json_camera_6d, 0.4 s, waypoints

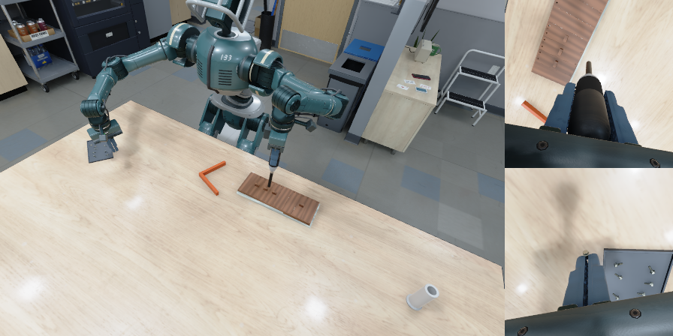R -581 -82 1129, -2 64 77, -79 46 -40, 2. L 71 -33 849, -9 70 71, -25 68 -70, 33. Base. Camera 1612, 9 -70 -71
{"right": {"position": [-0.581, -0.082, 1.129], "rotation": [0.607, 0.618, -0.500, -0.795, 0.457, -0.400], "gripper": 0.002}, "left": {"position": [0.071, -0.033, 0.849], "rotation": [0.966, 0.234, -0.113, -0.245, 0.676, -0.695], "gripper": 0.033}, "base": [0.000, 0.000, 0.000]}

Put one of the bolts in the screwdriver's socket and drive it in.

{"right": {"position": [-0.440, -0.064, 1.102], "rotation": [0.703, 0.306, -0.642, -0.651, 0.642, -0.406], "gripper": 0.000}, "left": {"position": [0.071, -0.034, 0.849], "rotation": [0.966, 0.234, -0.114, -0.246, 0.675, -0.696], "gripper": 0.000}, "base": [0.000, 0.000, 0.000]}
